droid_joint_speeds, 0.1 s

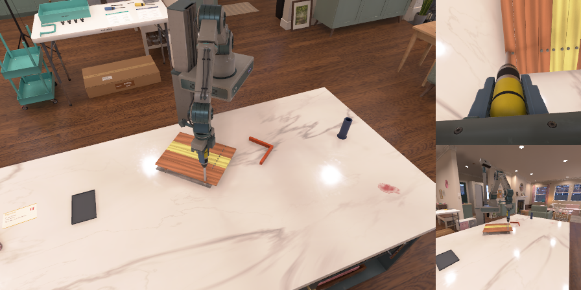R joints 72 48 0 85 0 48 -73, 238 -561 190, -1 0 -100, -2 100 0, 32. Torso joints 602. Base. Camera 631 -1258 1047, -30 64 -70, 91 42 -1

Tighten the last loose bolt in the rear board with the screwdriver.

[0.00, 0.00, 0.00, 0.00, 0.00, 0.00, 0.00, 0.80, 0.000, 0.000, 0.000, 0.00]
